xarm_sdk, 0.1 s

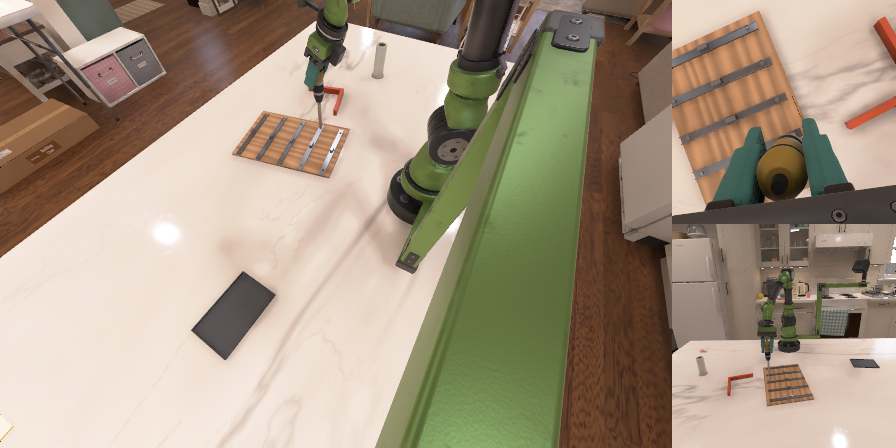R 382 -111 166, 41 -1 -91, -3 -100 0, 33. Camera 12 442 530, 24 -44 -87, -88 -48 0
arm.set_servo_cartesian([381.6, -110.8, 166.0, -179.8, -23.9, -1.8])
arm.set_gripper_position(298)

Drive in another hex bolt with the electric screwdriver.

arm.set_servo_cartesian([382.4, -110.3, 164.9, -179.9, -24.1, -1.7])
arm.set_gripper_position(203)
